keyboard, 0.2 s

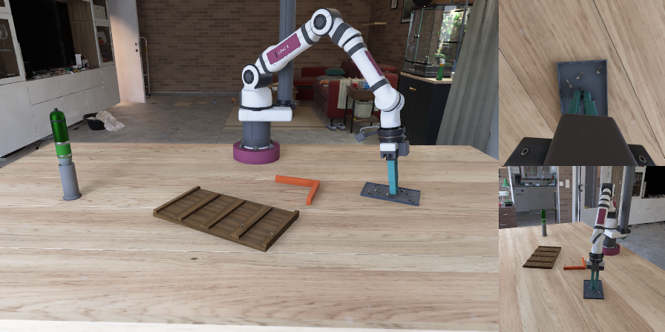R 399 394 900, 14 98 -10, -58 0 -82, 6. Camera 410, 0 34 94, 100 0 0

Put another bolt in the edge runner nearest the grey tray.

> a1 r14 s1 x1
